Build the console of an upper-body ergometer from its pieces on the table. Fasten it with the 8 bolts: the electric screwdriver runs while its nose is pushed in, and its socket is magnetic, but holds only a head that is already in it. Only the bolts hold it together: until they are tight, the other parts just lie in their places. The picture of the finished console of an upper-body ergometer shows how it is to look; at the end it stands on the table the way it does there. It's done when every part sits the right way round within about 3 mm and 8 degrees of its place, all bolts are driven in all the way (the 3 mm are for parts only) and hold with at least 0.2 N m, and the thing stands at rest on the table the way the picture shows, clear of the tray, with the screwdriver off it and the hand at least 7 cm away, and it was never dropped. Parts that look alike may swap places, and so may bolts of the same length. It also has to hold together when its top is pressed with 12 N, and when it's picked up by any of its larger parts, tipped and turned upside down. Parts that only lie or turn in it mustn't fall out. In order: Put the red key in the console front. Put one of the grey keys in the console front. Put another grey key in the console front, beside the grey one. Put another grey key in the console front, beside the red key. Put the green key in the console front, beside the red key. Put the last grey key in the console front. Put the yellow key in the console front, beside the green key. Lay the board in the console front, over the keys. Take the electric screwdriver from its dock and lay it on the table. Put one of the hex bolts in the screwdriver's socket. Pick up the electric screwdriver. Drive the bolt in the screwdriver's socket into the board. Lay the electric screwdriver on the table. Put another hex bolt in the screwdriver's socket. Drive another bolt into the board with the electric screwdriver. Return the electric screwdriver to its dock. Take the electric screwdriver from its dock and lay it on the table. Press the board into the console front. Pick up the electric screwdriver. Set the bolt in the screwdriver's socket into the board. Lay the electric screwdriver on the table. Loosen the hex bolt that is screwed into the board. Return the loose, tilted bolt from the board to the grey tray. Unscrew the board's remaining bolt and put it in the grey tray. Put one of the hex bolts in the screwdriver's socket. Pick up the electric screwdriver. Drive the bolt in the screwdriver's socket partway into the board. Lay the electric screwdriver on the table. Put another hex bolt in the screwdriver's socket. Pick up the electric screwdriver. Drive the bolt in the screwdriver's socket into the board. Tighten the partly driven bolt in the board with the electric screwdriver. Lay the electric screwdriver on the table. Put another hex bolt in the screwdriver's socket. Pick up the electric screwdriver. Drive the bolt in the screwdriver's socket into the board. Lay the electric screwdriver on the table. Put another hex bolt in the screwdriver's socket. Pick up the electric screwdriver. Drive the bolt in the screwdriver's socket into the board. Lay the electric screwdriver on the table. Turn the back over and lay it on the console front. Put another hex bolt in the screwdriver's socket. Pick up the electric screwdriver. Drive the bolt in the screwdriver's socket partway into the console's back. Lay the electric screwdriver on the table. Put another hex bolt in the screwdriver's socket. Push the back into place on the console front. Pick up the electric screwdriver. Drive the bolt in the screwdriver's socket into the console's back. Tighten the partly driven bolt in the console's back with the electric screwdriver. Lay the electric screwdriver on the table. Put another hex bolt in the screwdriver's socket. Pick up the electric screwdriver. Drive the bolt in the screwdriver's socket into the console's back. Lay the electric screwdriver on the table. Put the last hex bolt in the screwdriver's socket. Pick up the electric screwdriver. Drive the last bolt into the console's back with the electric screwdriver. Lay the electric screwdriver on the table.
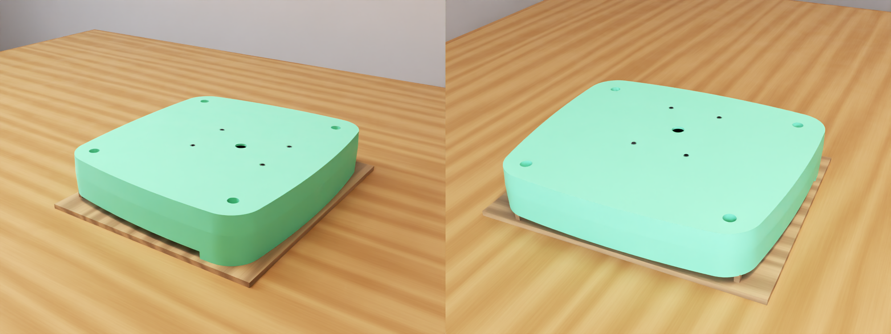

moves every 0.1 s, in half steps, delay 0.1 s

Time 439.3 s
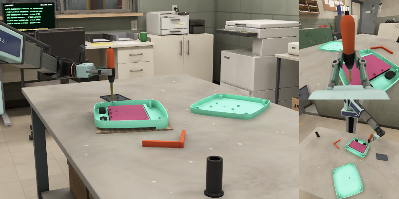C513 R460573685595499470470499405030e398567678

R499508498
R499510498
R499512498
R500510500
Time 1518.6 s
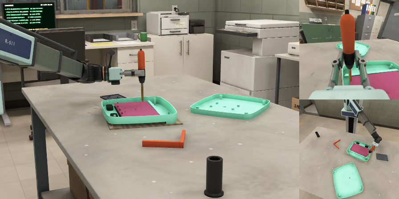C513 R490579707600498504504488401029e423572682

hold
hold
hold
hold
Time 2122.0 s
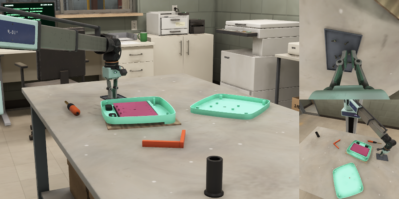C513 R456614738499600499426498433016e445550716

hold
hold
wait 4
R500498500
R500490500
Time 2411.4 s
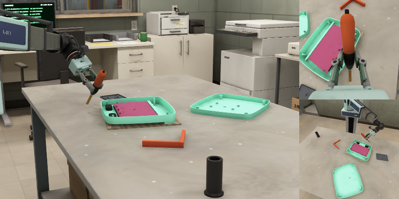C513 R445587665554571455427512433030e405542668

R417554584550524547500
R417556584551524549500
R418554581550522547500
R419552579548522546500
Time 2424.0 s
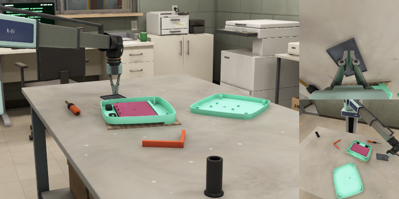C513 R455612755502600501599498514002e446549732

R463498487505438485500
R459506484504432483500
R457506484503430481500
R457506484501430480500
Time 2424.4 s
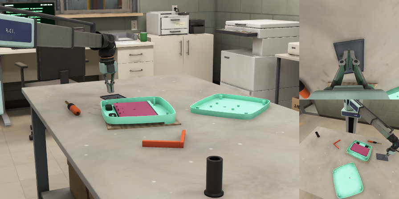C513 R449610752509599506587489548002e437548727

R457504484501432480500
R457504484499432481500
R457502484499432481500
R459502484496432480500
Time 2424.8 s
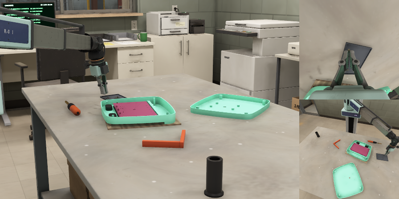C513 R442611749516598513559480578002e426549721

R459502484496432478500
R459500484495432476500
R459498484495432476500
R457498484495432476500
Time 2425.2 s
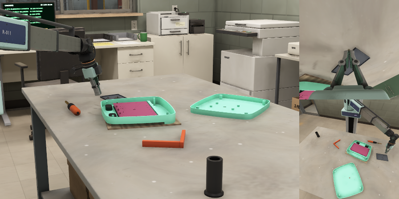C513 R435612746523596519520476595002e416551714

R459498482492432475500
R460498479492434475500
R458498480492434473500
R458498480492434473500
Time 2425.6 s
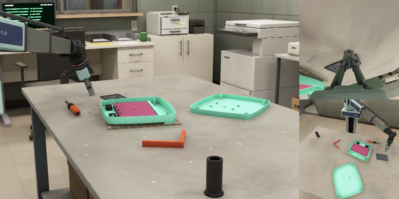C513 R429612743527593526482479596002e407552706

R459498482491436471500
R458496480491436471500
R456496481490436469500
R457496478489436468500
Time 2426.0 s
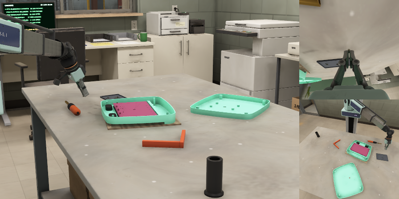C513 R423611740531589533444489582002e398553698

R457496478488436468500
R455494477488438468500
R455494479487438466500
R455494479489438466500
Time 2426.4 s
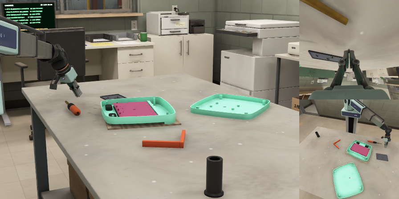C513 R415610736533585541414510550002e390554690

R455494479488438464500
R456494476488440464500
R456496476488440464500
R456496476488440464500
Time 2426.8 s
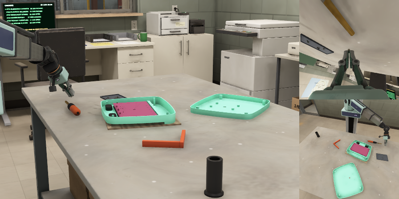C513 R408608732535581548406532515002e383555682

R461498477489446466500
R470506477491456471500
R479516480495470481500
R492528484497482488500
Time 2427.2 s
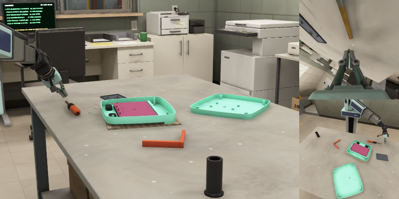C513 R402608729534577554415550483002e378557674

R499530487
R501522491
hold
hold
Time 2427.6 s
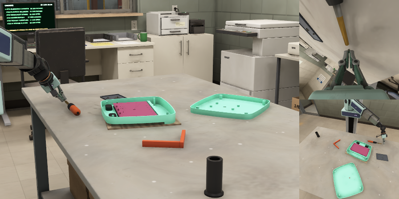C513 R401612726534575556420554476002e377561670

R500500500
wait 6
R503500497
R506500489
R511500483
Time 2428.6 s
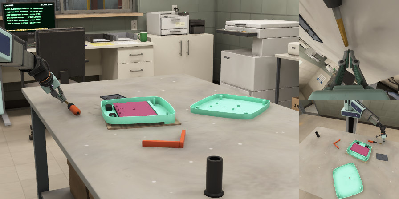C513 R401612726534575556420554476002e377561670

R510500481
R509500484498502501500
R506500487
R505500490
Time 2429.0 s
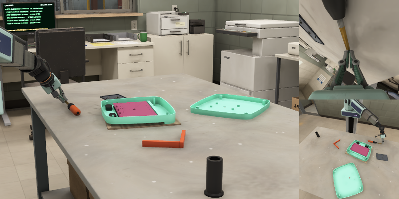C513 R403612723534576556419554476002e379561668

R503500492500500500500
R502500495499498503500
R502498495498498505500
R505496496492498512500
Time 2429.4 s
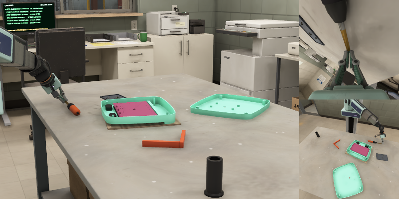C513 R403612722533576556419553475002e379561667

R507496495486496520500
R507496497480494527500
R506498500476492533500
R506498500471492537500
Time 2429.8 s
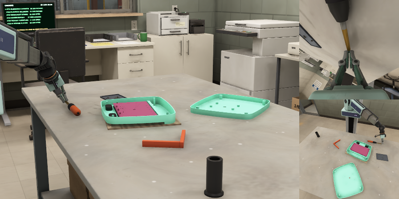C513 R403612721522584550414541469002e384557668

R504498500472492539500
R506498500472492539500
R506500500475492540500
R506498500475494540500
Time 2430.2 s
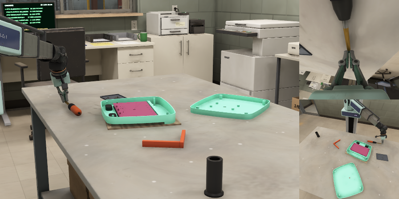C513 R404612721500593536409515460002e395552676

R506500500475494540500
R506500498477494541500
R507502497478496543500
R508502499478496543500
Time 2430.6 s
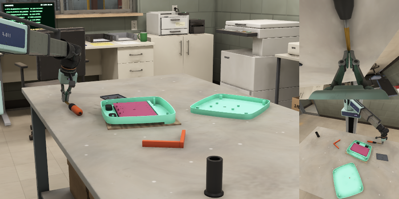C513 R404613721476595522411487457002e408551684

R508502499477496541500
R506504500477496539500
R506504500477496539500
R506504500476496537500
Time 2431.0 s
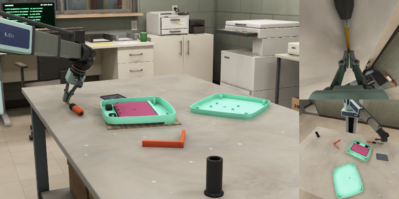C513 R404613721453588509418460458002e421554692

R506502500479498534500
R504502499485500517500
R501500497493500494500
R499498496502500471500
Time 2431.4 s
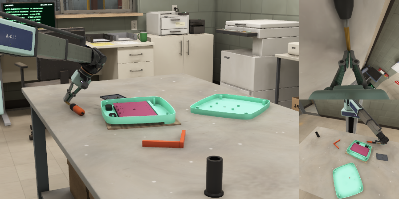C513 R405614720439579499427443463002e431560699

R497498497508500460500
R496498495513500456500
R496496495516500457500
R496496500516500459500
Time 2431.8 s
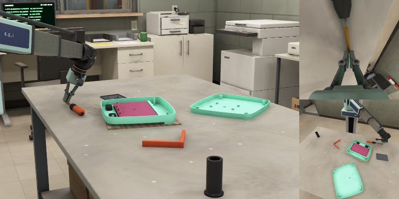C513 R405614720458591503416463461002e422555697

R495498504516500464500
R494498507513500473500
hold
hold
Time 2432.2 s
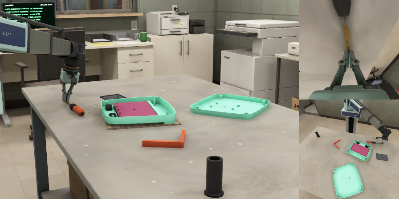C513 R404613720477597511411483458002e411551691

R499500503501500497500
hold
R500500500
hold
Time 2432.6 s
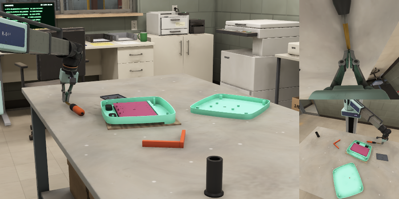C513 R404613721478597512410485458002e409551691

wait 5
R500500500500498511500
R502502499499494524500
R504504499499490537500
R504504500500490543500
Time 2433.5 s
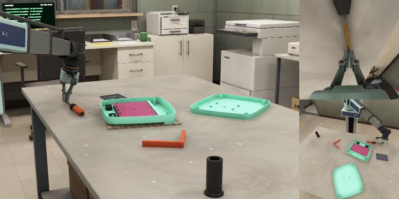C513 R404613721473596511412480457002e412551691

R504502499500490545500
R504502499500490545500
R504502499500490543500
R506500498501490540500
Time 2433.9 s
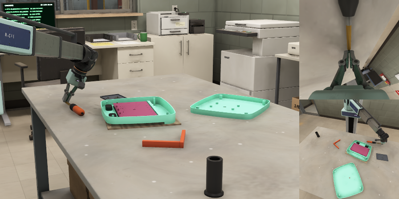C513 R404614721449586509423459452002e425557693

R506498498501492530500
R505500496
R502500495
R500502494
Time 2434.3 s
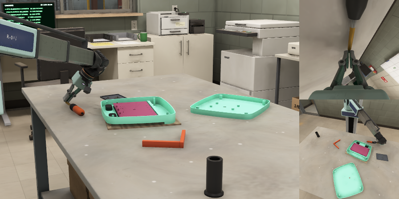C513 R405613720433574507434445448002e434562694

R500500494501500497500
R500498494504502494500
R500496494505504485500
R500494494508506476500
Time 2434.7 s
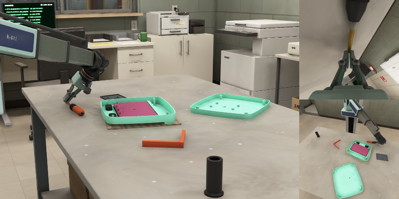C513 R405613720433574507434446448002e433562693

R500496496510506466500
R500496496510508460500
R499496496510508455500
R497496497512508453500
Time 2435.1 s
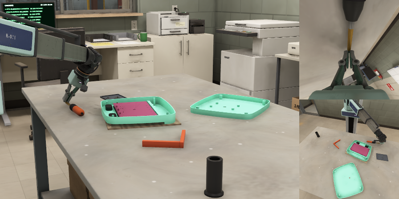C513 R405613719448584514424461448002e426557688

R497496497514508454500
R496496495515506456500
R498498494515506456500
R496498495515506456500
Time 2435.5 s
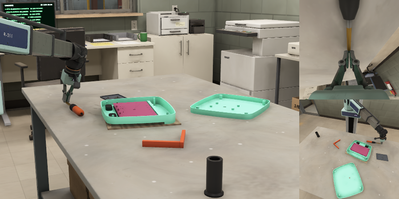C513 R405613718473594522414487450002e412552682

R496500495517506457500
R496500495520504458500
R496500495520504458500
R496500495519504456500
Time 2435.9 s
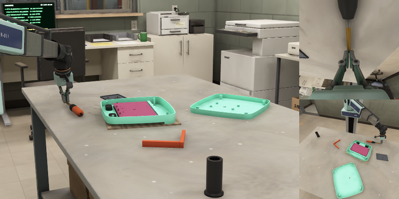C513 R405613718499595532413515453002e399551676

R496500495517504457500
R496502495517504457500
R496502495514504460500
R495502498511502463500
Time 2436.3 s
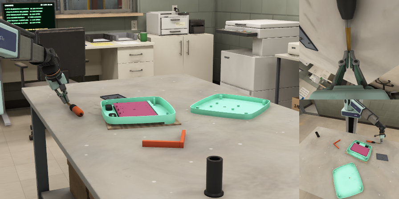C513 R406612717523588542419542459002e387555669

R499502498501502480500
R502502499489500500500
R504502500480500521500
R506500500474500532500
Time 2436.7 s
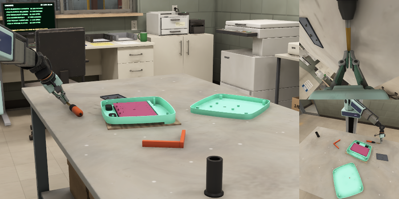C513 R405612717536582544425554461002e380558668

R506500498474500538500
R507500497476500542500
R505500502479500540500
R503498507482498535500
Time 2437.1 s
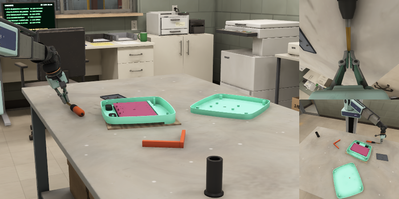C513 R406613717518593531417532454002e389552675

R499498509486498525500
hold
hold
R498500501501500502500
